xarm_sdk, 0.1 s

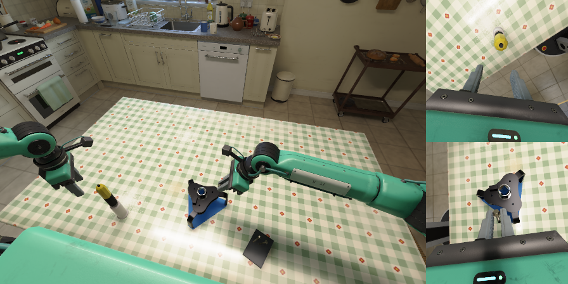R 466 73 228, -7 55 -83, 100 8 -3, 13. L 329 517 276, -1 0 -100, -73 -69 1, 52. Head 14 46. Camera 132 22 801, 67 17 -72, 24 -97 0
right.set_servo_cartesian([466.5, 73.3, 228.2, -178.0, -33.8, 93.4])
right.set_gripper_position(104)
left.set_servo_cartesian([328.8, 517.0, 275.9, 179.6, 0.2, -46.7])
left.set_gripper_position(404)
head.move(14.0, 46.0)

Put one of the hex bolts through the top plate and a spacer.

right.set_servo_cartesian([494.1, 106.7, 226.3, -178.0, -43.0, 89.5])
right.set_gripper_position(0)
left.set_servo_cartesian([328.7, 517.0, 275.9, 179.6, 0.2, -46.7])
